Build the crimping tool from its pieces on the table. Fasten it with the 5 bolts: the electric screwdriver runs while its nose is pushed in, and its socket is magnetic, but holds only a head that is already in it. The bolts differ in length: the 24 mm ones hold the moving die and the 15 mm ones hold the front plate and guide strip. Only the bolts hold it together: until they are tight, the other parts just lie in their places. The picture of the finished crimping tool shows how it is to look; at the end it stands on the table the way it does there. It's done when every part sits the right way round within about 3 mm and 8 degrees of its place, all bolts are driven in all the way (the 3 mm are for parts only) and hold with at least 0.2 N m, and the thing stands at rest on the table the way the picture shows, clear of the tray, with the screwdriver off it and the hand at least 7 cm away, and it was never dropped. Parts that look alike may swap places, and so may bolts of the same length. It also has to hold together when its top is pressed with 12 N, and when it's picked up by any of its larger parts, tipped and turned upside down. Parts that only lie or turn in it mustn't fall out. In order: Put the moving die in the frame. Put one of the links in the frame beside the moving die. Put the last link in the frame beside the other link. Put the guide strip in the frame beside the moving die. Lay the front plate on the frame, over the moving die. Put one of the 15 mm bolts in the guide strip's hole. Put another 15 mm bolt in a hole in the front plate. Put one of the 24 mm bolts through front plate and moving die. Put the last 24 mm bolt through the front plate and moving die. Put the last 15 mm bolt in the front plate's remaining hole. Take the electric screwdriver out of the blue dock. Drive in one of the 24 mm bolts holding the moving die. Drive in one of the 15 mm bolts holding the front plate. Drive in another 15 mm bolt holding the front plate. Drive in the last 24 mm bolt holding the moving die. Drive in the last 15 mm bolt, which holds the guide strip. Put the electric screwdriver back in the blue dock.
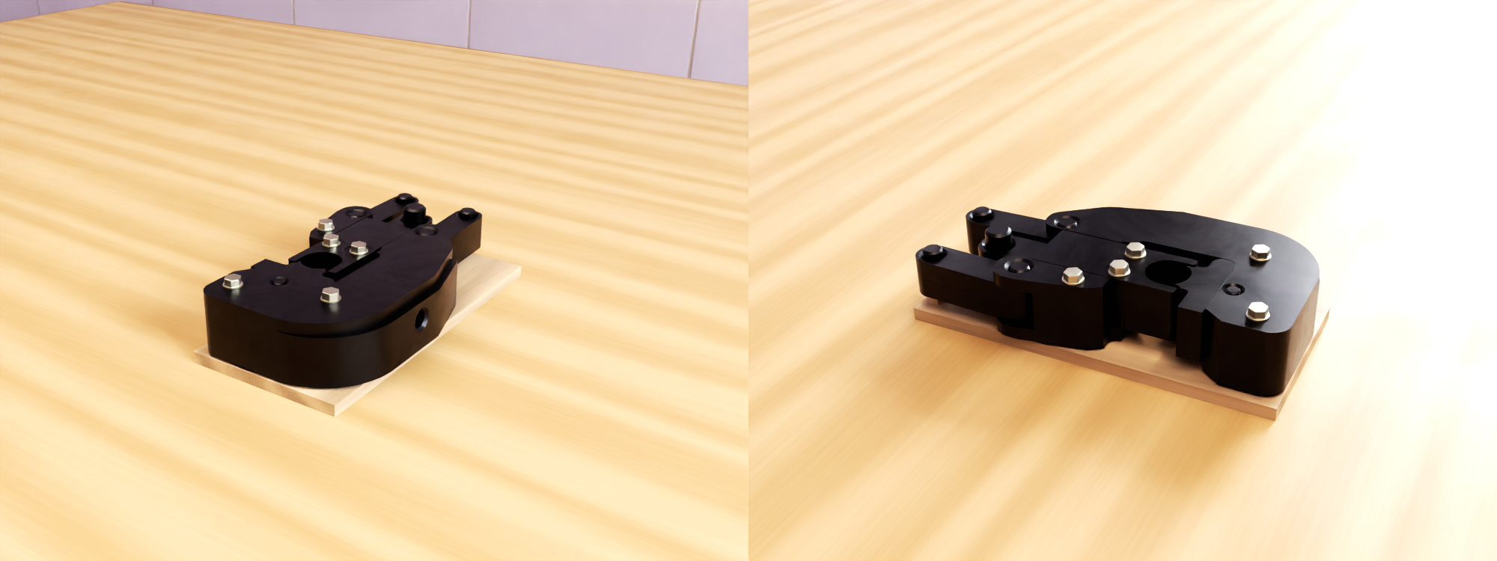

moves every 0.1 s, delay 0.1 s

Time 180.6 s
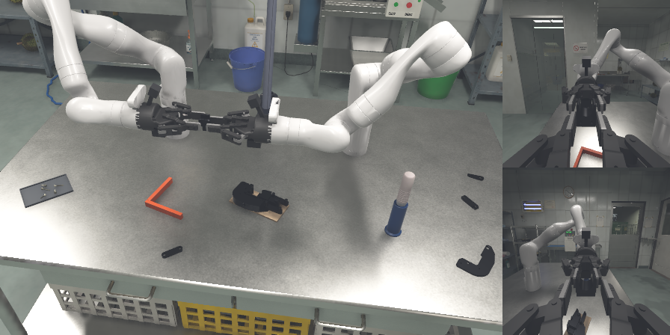C540 R471666497599501486486499401043e363608552 L479667495401500515515500599028e614612492

R485500502
R482501503
R480500503
R484500502
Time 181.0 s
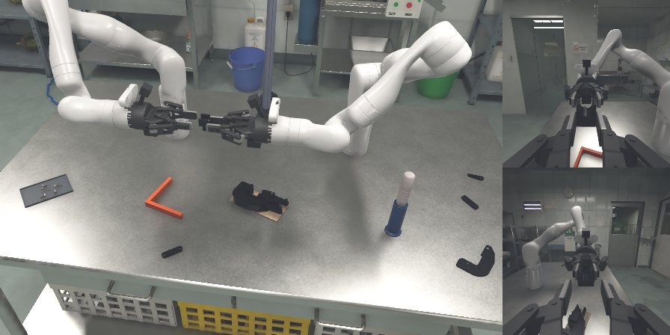C540 R464666498599501486486499401043e361608556 L479667495401500515515500599028e614612492

R488500502
R494500501
hold
hold
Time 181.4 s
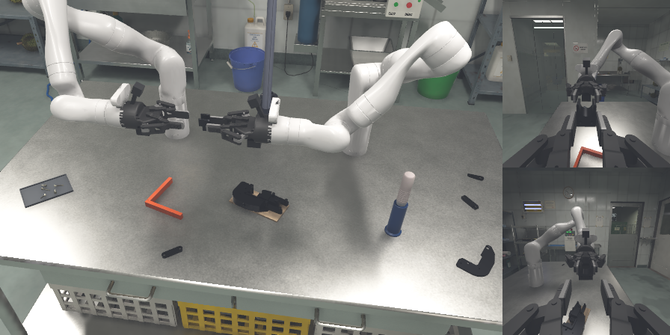C540 R460666498599501486486499401043e360608557 L479667495401500515515500599028e614612492

hold
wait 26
R496500501
R490500502
R481501502500500501500 L501501500499500499500
